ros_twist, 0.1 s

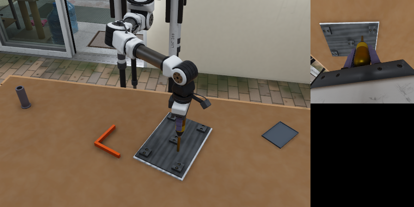R 815 269 961, -1 1 -100, 99 -14 -1, 35. Base. Camera 1552 299 1671, -75 -13 -64, -17 98 1

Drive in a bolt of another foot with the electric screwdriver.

twist: {linear: {x: 0.112, y: 0.026, z: -0.027}, angular: {x: -0.07, y: 0.02, z: -0.03}}
gripper: {position: 0.001}
cmd_vel: {linear: {x: 0.000, y: 0.000}, angular: {z: 0.00}}
